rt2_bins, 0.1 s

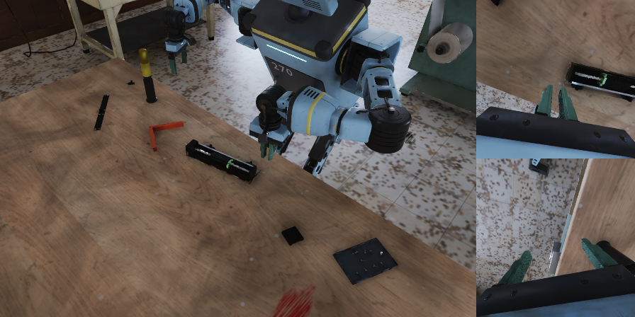R 252 -505 108, 1 0 -100, 90 44 1, 97. L 424 149 112, 1 0 -100, 22 -97 0, 14. Base. Camera 1092 660 879, -53 -50 -68, -70 72 1

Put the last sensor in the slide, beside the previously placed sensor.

0 134 113 125 128 128 106 45 125 145 129 128 128 128 223 128 128 128
